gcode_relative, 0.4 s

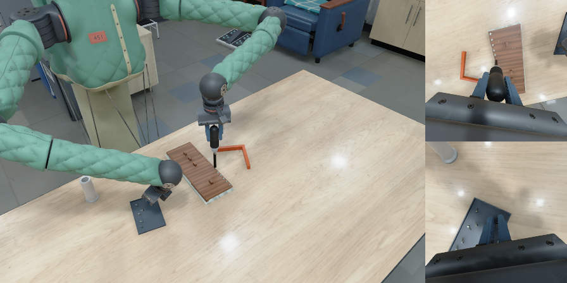R 677 -171 783, -47 -18 -87, -35 94 -1, 10. L 710 99 949, 0 0 -100, -50 -86 0, 32. Base. Camera 1422 -450 1693, -61 46 -65, 62 78 -2

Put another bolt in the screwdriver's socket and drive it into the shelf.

T1 G91 G1 X-0.4 Y-0.1 Z-4.2
T2 G91 G1 X0.0 Y0.0 Z0.0 A0.0 B0.0 C0.0 S0.0
